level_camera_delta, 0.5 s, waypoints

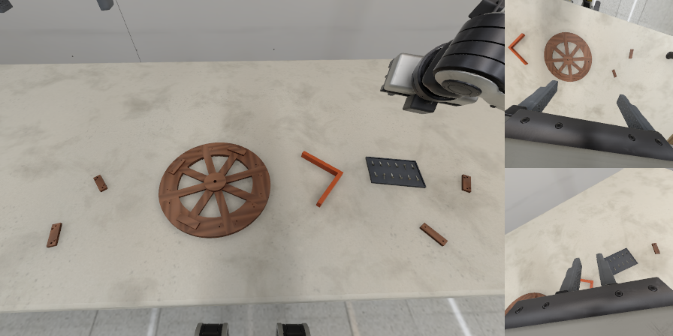R 285 252 369, 27 66 70, 93 0 -36, 29. L -235 91 317, 0 100 0, -100 0 -6, 110. Base. Head 0 53. Camera 546, 0 80 60, 100 0 0

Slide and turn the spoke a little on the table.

R526500484500506500500 L525500512500505501500 B503500511 E500500
